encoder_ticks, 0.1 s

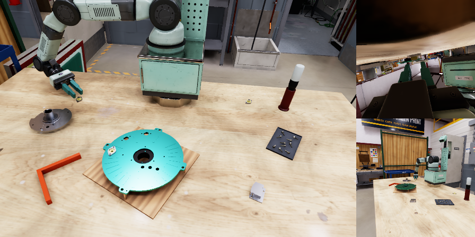R joints 86 85 -9 62 34 99 11, 95 -424 38, 45 81 -38, -87 49 1, 27. Camera 916 107 600, -78 -6 -62, -11 99 3
3026,3018,1948,2758,2434,3174,2173,27

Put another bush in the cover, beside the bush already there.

3028,3027,1949,2747,2437,3174,2176,26
